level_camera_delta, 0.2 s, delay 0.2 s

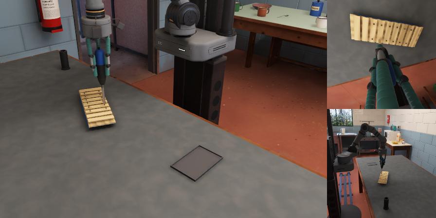R -228 433 1056, 0 100 1, -95 0 31, 34. Base. Camera 612, 1 49 87, 100 -1 0

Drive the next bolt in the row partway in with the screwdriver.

R500501500500500500486
